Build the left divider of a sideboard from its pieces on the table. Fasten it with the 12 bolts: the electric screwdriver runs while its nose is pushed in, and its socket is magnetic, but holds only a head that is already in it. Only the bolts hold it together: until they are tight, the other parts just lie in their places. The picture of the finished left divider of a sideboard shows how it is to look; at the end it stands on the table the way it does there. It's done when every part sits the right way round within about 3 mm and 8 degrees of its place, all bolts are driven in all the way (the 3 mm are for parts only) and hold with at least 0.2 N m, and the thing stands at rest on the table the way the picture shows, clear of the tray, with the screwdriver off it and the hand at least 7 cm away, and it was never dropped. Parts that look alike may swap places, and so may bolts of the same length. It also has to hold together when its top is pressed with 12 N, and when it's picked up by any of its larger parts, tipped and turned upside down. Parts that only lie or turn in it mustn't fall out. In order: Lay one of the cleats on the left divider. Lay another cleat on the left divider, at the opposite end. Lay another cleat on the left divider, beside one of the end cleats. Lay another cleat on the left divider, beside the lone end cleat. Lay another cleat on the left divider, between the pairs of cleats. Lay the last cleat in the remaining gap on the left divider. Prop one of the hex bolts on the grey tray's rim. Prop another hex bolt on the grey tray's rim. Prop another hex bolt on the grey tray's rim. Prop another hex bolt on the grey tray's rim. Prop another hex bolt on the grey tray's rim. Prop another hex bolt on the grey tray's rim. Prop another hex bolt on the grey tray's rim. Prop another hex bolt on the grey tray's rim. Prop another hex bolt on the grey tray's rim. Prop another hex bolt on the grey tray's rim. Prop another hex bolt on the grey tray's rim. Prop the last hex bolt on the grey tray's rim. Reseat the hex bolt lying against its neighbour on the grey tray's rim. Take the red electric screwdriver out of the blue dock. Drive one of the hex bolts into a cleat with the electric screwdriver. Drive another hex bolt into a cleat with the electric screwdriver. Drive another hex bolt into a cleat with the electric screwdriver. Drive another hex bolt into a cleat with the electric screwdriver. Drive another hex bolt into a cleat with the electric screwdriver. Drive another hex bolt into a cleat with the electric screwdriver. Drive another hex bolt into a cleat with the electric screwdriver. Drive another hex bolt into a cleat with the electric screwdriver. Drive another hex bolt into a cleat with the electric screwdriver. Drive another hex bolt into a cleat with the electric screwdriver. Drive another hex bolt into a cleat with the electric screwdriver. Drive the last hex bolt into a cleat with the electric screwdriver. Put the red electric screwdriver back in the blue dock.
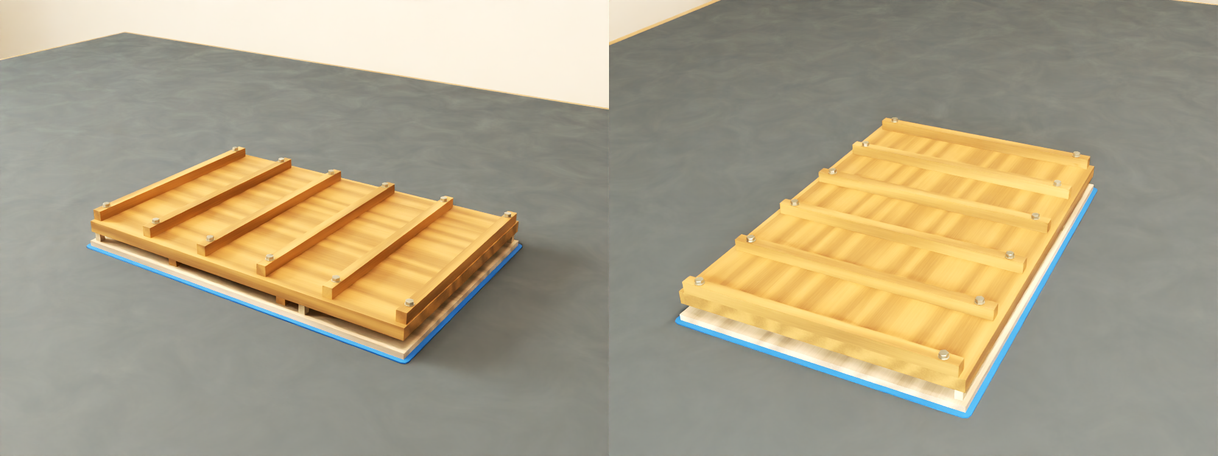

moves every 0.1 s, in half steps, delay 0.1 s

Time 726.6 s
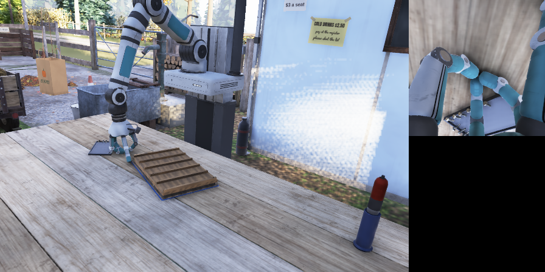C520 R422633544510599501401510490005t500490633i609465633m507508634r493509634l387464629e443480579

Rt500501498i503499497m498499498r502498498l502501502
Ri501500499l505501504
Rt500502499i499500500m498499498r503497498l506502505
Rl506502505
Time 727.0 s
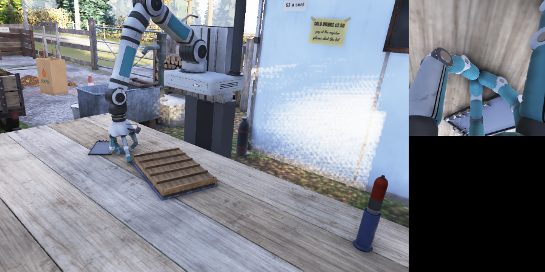C520 R422633544510599501401510490004t500491631i608465634m507507633r493508633l390464631e443480579

Ri500500499
Rl504501503
Ri503499498l504501503
hold
hold
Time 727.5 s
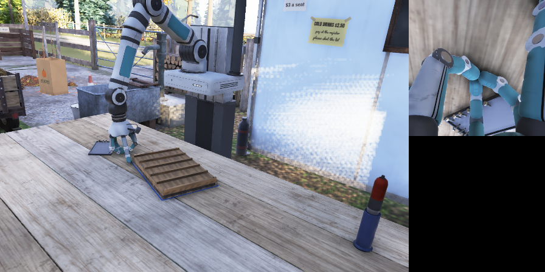C520 R422633544510599501401510490003t500492631i603466637m507507633r493508633l396466637e443480579

R499482503
R499460504
R501446502
R501446502
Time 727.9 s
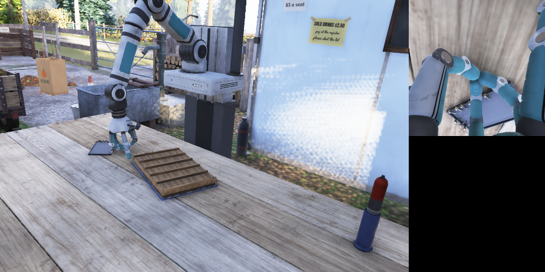C520 R422628544510600501401510490003t500492631i605466636m507507633r493508633l398467638e445477581

R478456510501506504500
R450472519499512511500r503499499
R440496523498514513500
R446516521500514513500
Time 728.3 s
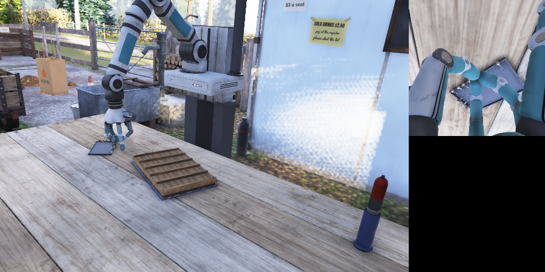C520 R415620547505600500400505496003t500492631i605466636m507507633r493508633l398467638e446470586

R464530512501508508500
R485536505
R499528503
hold
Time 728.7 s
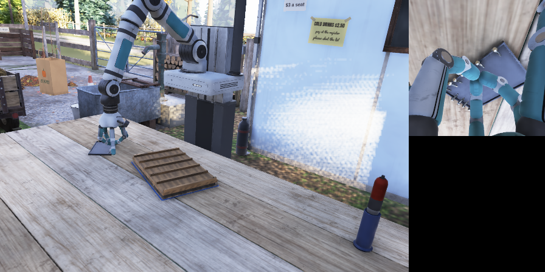C520 R408626549500600500400500501003t500492631i605466636m507507633r493508633l398467638e442475585

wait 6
Rm497499498
hold
hold
Rr503499498
hold
Rm496499498
hold
hold
hold
